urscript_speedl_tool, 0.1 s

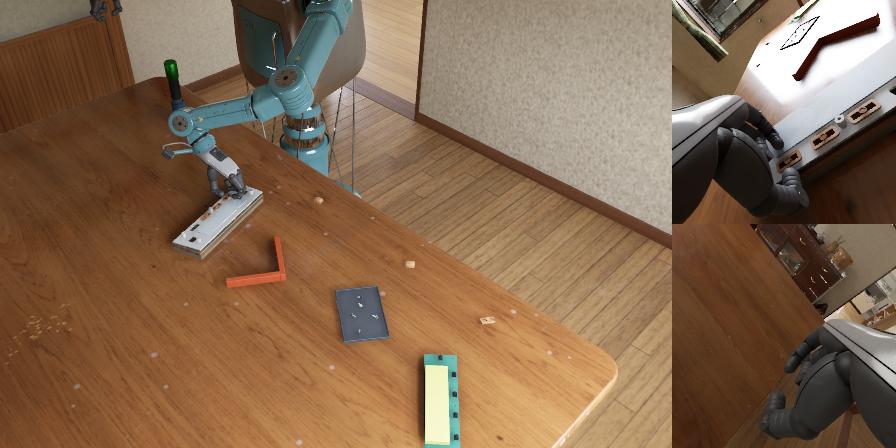R -690 782 1895, 0 100 0, -54 0 -84, 15, tips 17 26 107, 17 68 108, 6 43 74. L -283 1021 1319, 8 99 -15, -89 14 43, 15, tips 17 -25 107, 17 -67 108, 7 -44 74. Base. Camera 1044, -1 64 77, 100 1 0

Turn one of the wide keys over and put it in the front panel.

speedl(in_tool([0.000, 0.000, 0.000, 0.00, 0.00, 0.00]), a=5) # right
rq_move(214) # right
set_thumb([0.000, 0.000, 0.000]) # right
set_index([0.000, 0.000, 0.000]) # right
set_middle([0.000, 0.000, 0.000]) # right
speedl(in_tool([0.000, 0.000, 0.000, 0.00, 0.00, 0.00]), a=5) # left
rq_move(223) # left
set_thumb([0.000, -0.010, -0.002]) # left
set_index([0.000, 0.000, 0.000]) # left
set_middle([0.000, 0.000, -0.010]) # left
set_base([0.000, 0.000, 0.00])
